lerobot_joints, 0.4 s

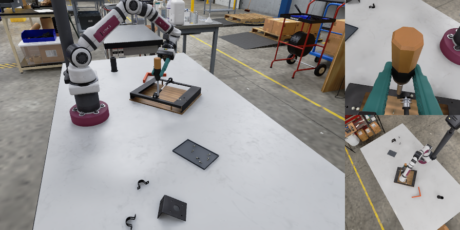R joints -17 49 79 -71 128 -69, 329 -3 180, -55 -61 -57, -74 67 0, 30. Camera 53 -998 575, 29 81 -52, 94 -33 1
{"j1.pos": -17.3, "j2.pos": 48.6, "j3.pos": 79.1, "j4.pos": -70.8, "j5.pos": 127.7, "j6.pos": -69.5, "grip.pos": 38}

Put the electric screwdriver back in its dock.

{"j1.pos": -17.2, "j2.pos": 48.6, "j3.pos": 80.2, "j4.pos": -69.7, "j5.pos": 126.0, "j6.pos": -68.1, "grip.pos": 0}
